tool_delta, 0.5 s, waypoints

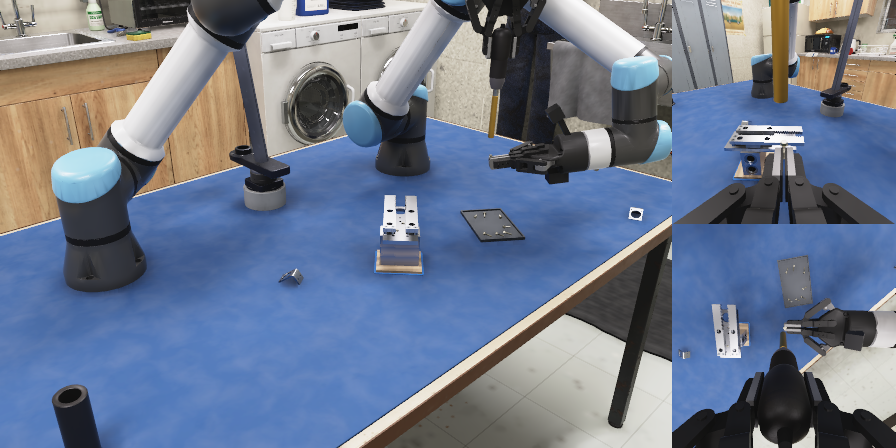R 288 185 1098, 1 100 -1, 100 -1 -6, 35. L 315 404 1100, -99 15 5, 6 0 100, 2. Camera 592, -1 44 90, 100 1 0

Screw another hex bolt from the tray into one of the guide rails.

R503503509500501500490 L500500500500500500498
